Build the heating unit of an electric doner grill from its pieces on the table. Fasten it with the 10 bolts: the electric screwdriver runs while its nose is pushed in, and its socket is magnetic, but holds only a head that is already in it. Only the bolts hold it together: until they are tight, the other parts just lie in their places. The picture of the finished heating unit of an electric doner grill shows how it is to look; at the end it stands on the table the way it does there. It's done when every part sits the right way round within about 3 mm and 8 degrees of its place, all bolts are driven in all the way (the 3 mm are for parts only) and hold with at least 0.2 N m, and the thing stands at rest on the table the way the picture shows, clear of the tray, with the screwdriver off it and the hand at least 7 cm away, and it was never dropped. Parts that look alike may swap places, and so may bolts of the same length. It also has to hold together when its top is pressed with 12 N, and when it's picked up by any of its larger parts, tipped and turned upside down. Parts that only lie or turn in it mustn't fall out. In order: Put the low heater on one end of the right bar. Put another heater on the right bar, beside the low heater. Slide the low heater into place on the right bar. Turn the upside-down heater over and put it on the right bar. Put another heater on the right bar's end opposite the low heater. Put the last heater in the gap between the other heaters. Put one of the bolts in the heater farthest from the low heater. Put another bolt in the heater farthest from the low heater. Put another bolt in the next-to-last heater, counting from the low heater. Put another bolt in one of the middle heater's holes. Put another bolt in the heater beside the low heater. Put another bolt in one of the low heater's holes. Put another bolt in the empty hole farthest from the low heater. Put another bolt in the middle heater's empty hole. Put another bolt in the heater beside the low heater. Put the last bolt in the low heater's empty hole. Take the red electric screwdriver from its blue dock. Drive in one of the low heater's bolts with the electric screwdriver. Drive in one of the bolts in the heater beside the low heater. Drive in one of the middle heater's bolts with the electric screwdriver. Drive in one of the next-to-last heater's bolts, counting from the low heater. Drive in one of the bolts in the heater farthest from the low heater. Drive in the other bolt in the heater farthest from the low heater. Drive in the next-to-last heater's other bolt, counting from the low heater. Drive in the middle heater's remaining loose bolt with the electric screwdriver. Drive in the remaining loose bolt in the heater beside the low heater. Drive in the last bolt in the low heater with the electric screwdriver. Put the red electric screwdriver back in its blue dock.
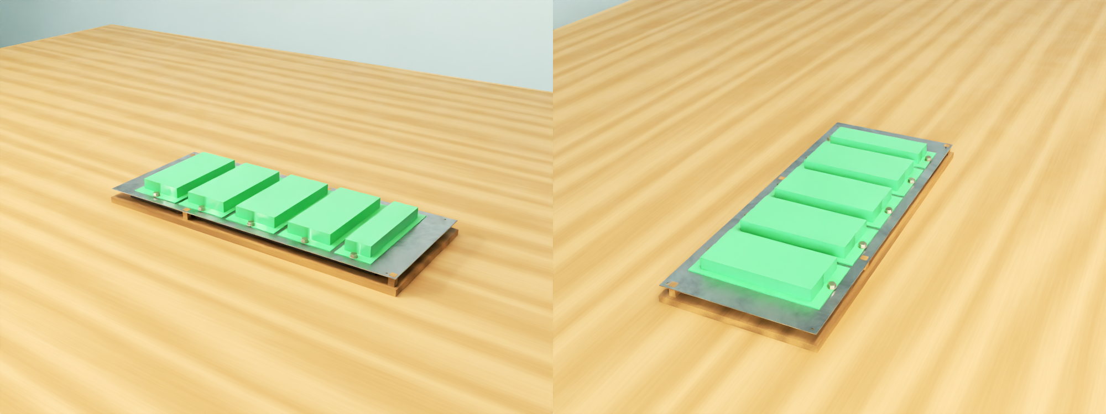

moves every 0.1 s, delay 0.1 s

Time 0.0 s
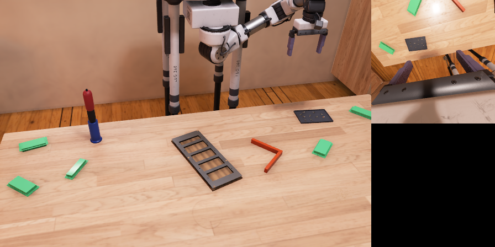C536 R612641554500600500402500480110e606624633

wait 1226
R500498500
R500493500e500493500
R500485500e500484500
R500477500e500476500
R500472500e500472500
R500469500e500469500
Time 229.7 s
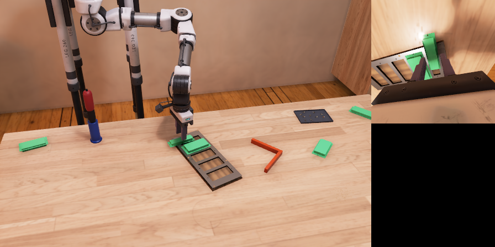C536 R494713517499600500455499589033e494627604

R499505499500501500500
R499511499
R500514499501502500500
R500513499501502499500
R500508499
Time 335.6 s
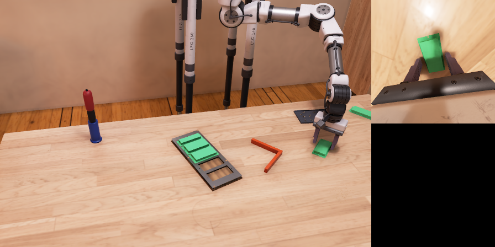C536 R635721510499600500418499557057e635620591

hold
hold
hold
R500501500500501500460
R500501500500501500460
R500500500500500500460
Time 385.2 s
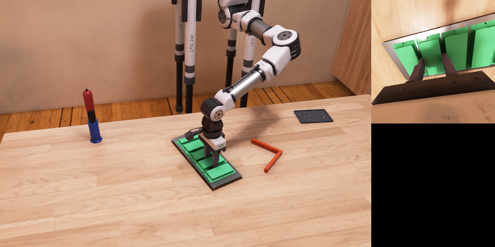C536 R522719485501600500451501587042e588625536

R502501500
hold
R501501499
hold
hold
hold
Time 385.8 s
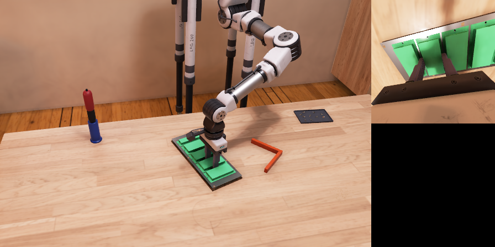C536 R523719485500600500451500587042e589626536

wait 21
R500502500500500501515
R500502500500500501505
hold
R500501500500500500500
hold
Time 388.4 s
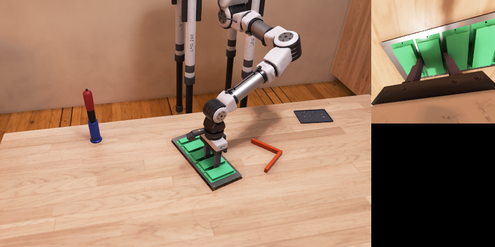C536 R523720485500600501451499587047e589626536

hold
hold
R499497500
R499493499
R499491499e499492500
R499491499
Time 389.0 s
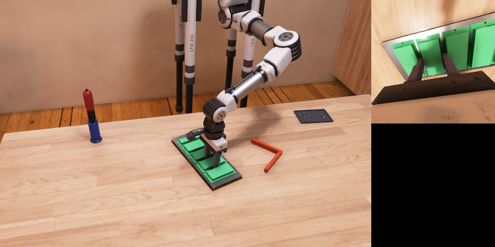C536 R523718485500600501451499587047e589625536

R499494500
R500498500
hold
hold
hold
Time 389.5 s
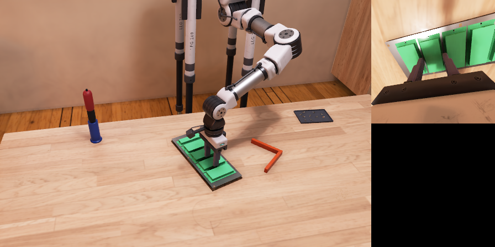C536 R522716485500600501451499587047e589623536

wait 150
R500498500
R500491501
R500483501
R501480501
R501481500
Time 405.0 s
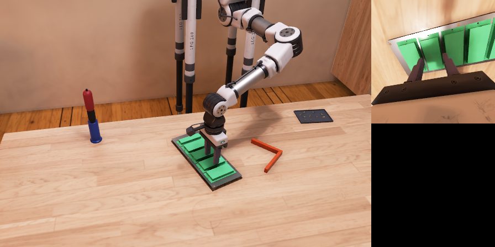C536 R523711485500600500451499587047e590621537

R500488501
hold
R500500500
hold
hold
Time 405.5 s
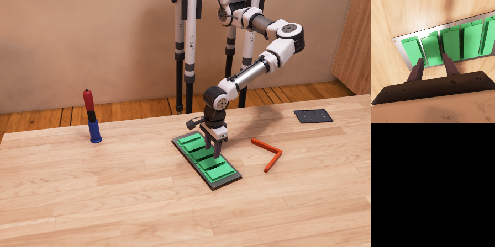C536 R523707485500600501451499587047e591619537

hold
B496496500
B489488500
B480478500
B474471500
B473470501
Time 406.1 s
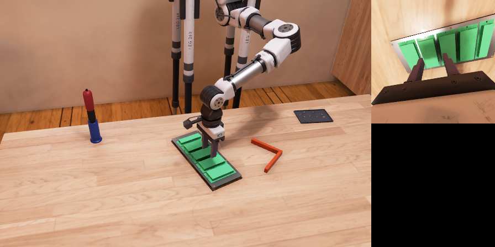C536 R516707489500600501451499587047e582619542

B478476501
B487486500
hold
hold
hold
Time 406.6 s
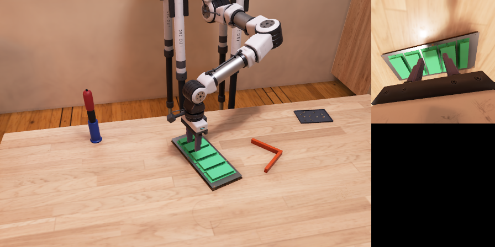C536 R506707495500600500451500587047e574619547

hold
hold
hold
hold
hold
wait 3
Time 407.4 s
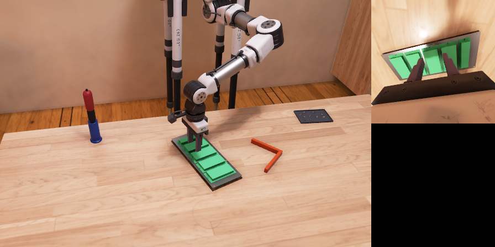C536 R506707495500600501451499587047e575619547

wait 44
R500495500
R500486500
R504478501500495500470
R511476505500486499500
R518481509501478499500e515483510
R522492514502473499500
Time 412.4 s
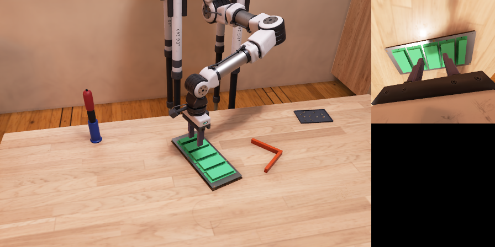C536 R509699496500600500441500580047e579614550

R525500515502471499500
R526504516502470499500e519494514
R527502515502470499500
R526502516502470499500
R526502516502470499500
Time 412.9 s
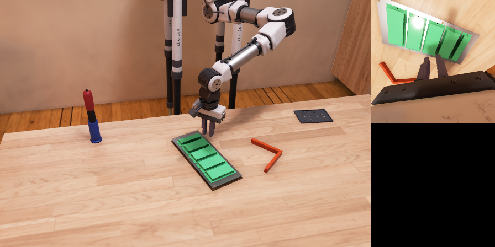C536 R522698503501600504409499541017e589610557

R526502516502470499500e518494517
R526501515502470500500
R525500515502471500500
R525500515502471500500e518493520
R525500516502470500500
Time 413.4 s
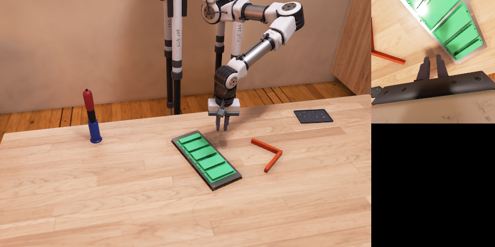C536 R535699511499600507401499489017e598608567

R525500517502470500500
R526501516502470501500e518494524
R525501515502470501500
R525502514502470501500
R523502514501470501500
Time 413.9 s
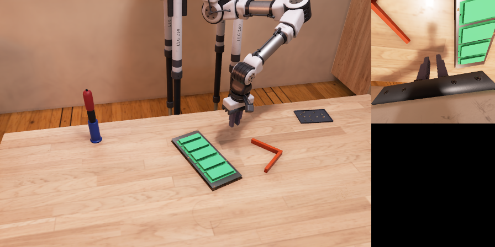C536 R548699519494600508420500440017e607605579

R524502514501470501500e514495527
R525502514501470502500
R526502515501471502500
R527502516502471503500e514496532
R529504517502471505500
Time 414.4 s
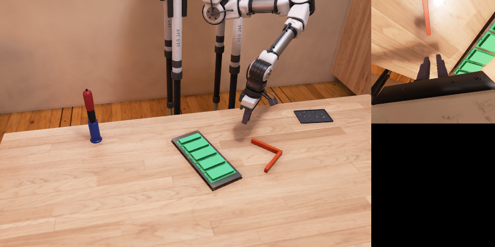C536 R561701527488599504461499408017e614603593

R531505518501471507500
R534506520501471508500e514506546
R536505521500472510500
R538505520499473512500
R541506521498473514500e508518560
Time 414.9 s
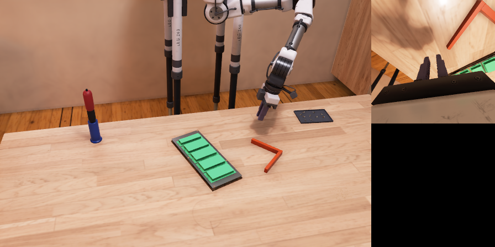C536 R578703537473596496511499401017e621607618

R545507523496474515500
R547507524494476515500
R547506524493478516500
R547505524491480516500e489537559
R548507524490481515500
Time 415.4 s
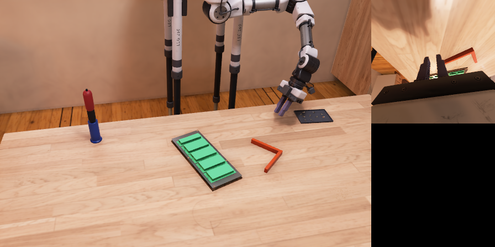C536 R601706548454585472552500414017e620623650

R549506524488481514500
R549505523487481514500e478541541
R548506524486481514500
R548506524486481513500
R544511523487482511500
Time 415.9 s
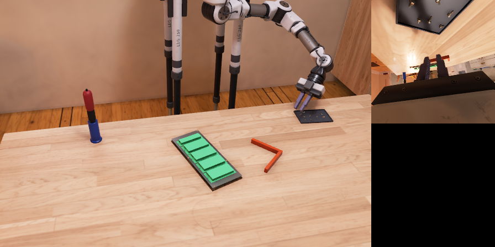C536 R625709561450562440577500436017e609644670

R538515518488485508500
R525520511492490505500e489527500
R513521504496495502500
R504517500
R501509499
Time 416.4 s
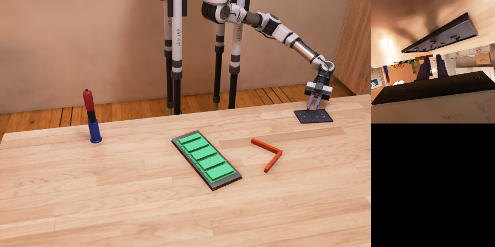C536 R639717567457547423588500452017e603657670

hold
hold
hold
hold
hold
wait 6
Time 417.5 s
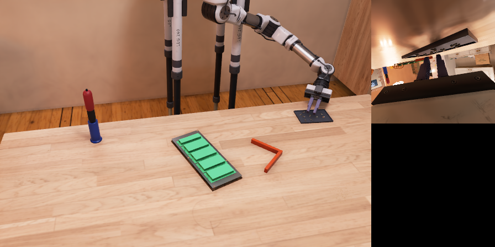C536 R639719567458547423588500452017e603657670

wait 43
R500502500500500500494
R499505499
R499507499
R499507500500500500504
R500505501
hold
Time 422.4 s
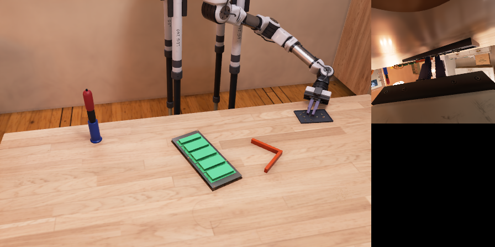C536 R639721567458547423588500452011e603659669

hold
R500501500500500500489
hold
hold
hold
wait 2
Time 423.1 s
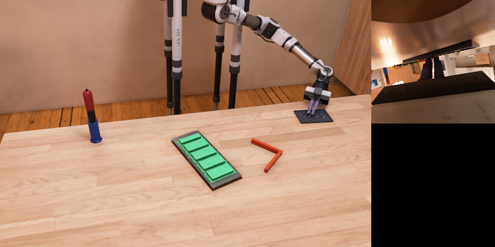C536 R639721567458547422588500452006e603659669

hold
hold
hold
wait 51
R499494500
R498485499
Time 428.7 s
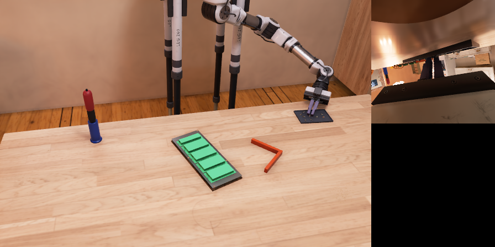C536 R639721567458547422588500452006e603659670

R493475493502501499500e505481507
R484470484504502498500
R474476472507504496500
R466487463508505495500
R462495458509506495500e521472477
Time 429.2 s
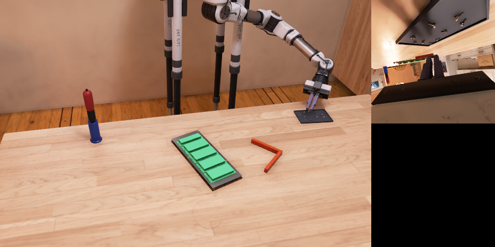C536 R631710559457554428586500449006e608648670

R462496458509505494500
R463495457510505493500
R462496456510505494500
R463495456509506494500e522464448
R465496457509506493500
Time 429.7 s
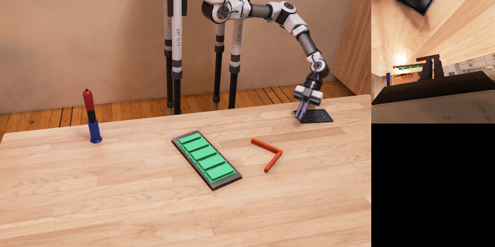C536 R612708537457570442581501441006e619631649

R466495458509505493500
R465493459509505493500
R464494460509505493500
R463495460509506492500
R461497461509506492500e488469430
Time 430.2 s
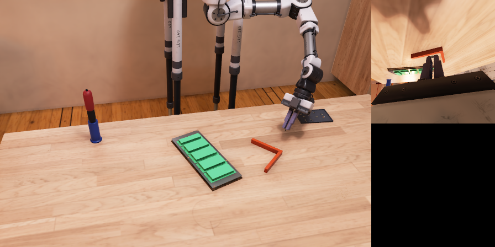C536 R594705516462583458575501434006e622614617

R458498463509506492500
R457499464509505491500
R456500465509505491500
R456500466509506490500
R456500470509506490500e462489440
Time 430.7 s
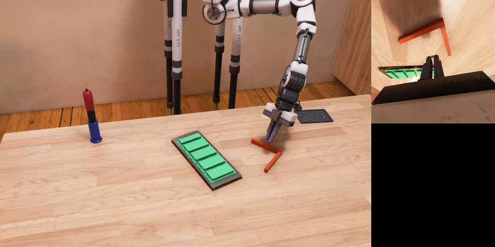C536 R573705497471593476568502427006e609604583

R455501472509506490500
R455502472509506490500
R454504473509506489500e451503449
R454504474508506489500
R452503474508507489500
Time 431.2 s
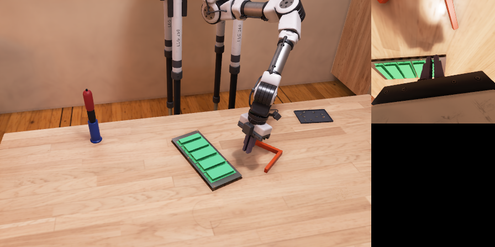C536 R550706483487599494560503420006e586604556

R451502474508507489500e438514459
R451502475508506488500
R454503476507506488500
R460508479506506489500
R467514481505505491500
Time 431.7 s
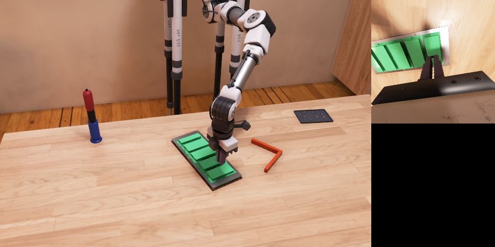C536 R526707470507599509551504414006e554615539

R479519488503503494500
R490521495501501497500
R499515499500500499500
R500507500
hold
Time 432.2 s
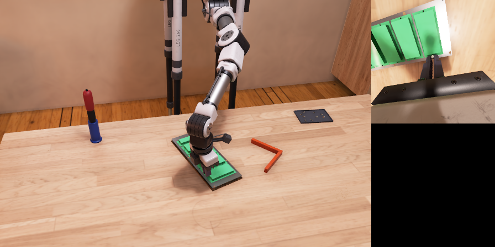C536 R518715466515598512548504413006e541625537

hold
hold
hold
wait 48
R500503499
R499507499
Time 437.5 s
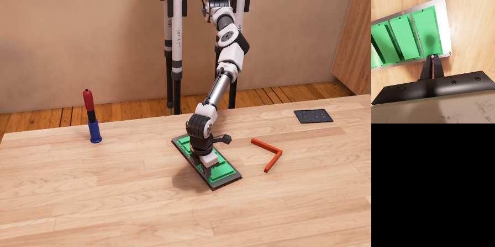C536 R518715466515598512549504413006e541626537

R499509499
R498507499
R499504500
R499503501
R499502500
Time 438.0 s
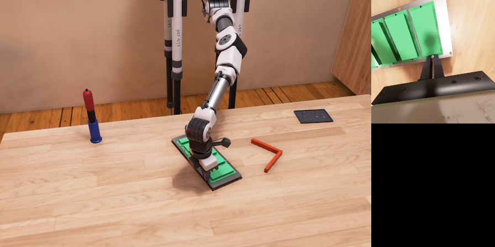C536 R518718466515598512548504413006e540628537

R499502499
hold
R501501499
R501501500
R500501501
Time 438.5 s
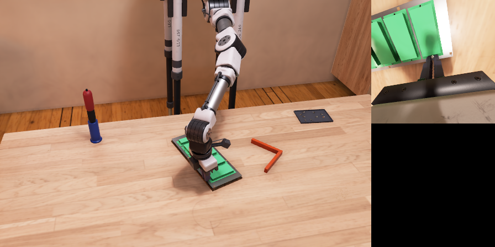C536 R518719466515598512548504413006e539629537

R499501501
R498500501
R498500500
R499500499
R500501499
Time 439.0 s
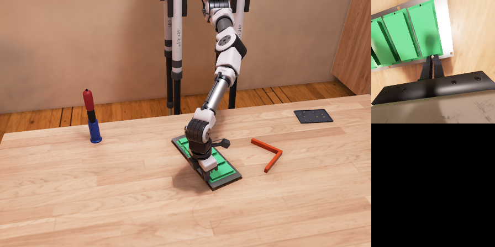C536 R517719466515598512549504413006e539629537

R500502499
R501503500
hold
R500503501
R498504501
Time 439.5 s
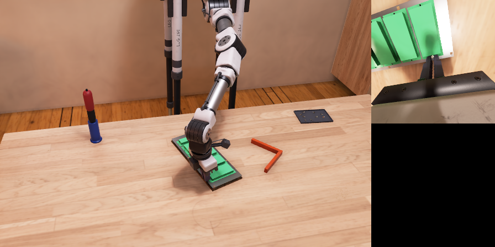C536 R517719466515598512549503413006e539629537

R498504500
R499504499
hold
R500504500
R500504501
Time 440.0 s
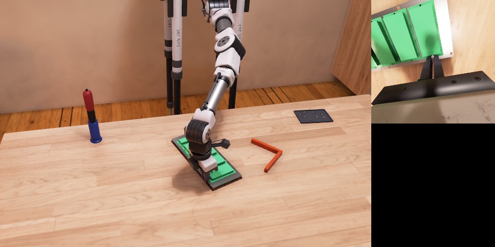C536 R517719466515598512549504413006e538630537

R500504502
hold
R499504501
hold
R500504500
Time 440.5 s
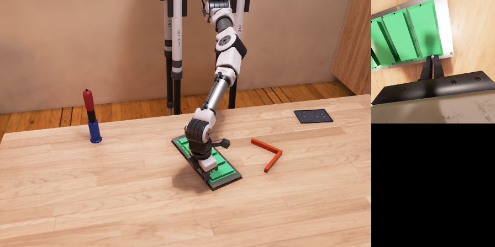C536 R517719466515598512549503413006e539629537

hold
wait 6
R501503501
hold
R501503500
hold
